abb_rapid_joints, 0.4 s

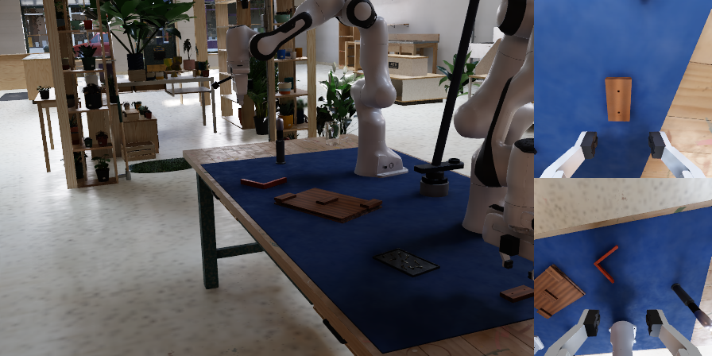R joints 0 -1 -10 120 0 61 0, 591 -454 330, 0 0 -100, -17 -99 0, 50. L joints -96 20 32 142 -29 22 -31, 300 758 73, 0 0 -100, -13 99 0, 55. Camera 1181 1678 610, -30 -92 -26, -95 32 -3
T_ROB_R: MoveAbsJ [0.0,-1.3,-10.0,120.4,-0.1,61.0,-0.3], vmax, fine, tool0;
T_ROB_R: g_MoveTo 50.1;
T_ROB_L: MoveAbsJ [-95.6,20.4,31.9,142.4,-28.6,22.3,-31.4], vmax, fine, tool0;
T_ROB_L: g_MoveTo 55.2;

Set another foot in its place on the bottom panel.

T_ROB_L: MoveAbsJ [-92.4,23.3,27.5,142.6,-33.0,19.1,-28.4], vmax, fine, tool0;
